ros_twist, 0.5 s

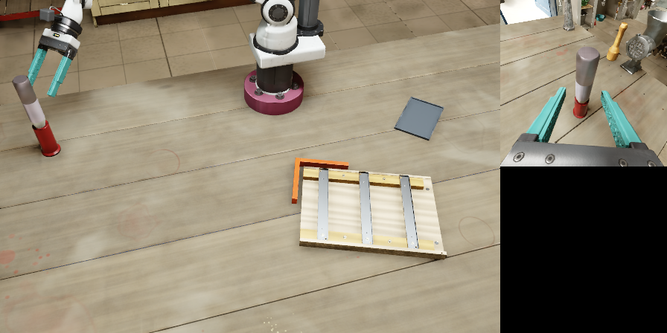R 28 -594 937, 63 -54 -56, -64 -77 1, 60. Camera 1045 -352 1668, -65 18 -74, 26 97 0

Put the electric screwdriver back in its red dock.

twist: {linear: {x: -0.006, y: 0.002, z: 0.003}, angular: {x: 0.00, y: 0.00, z: 0.00}}
gripper: {position: 0.060}
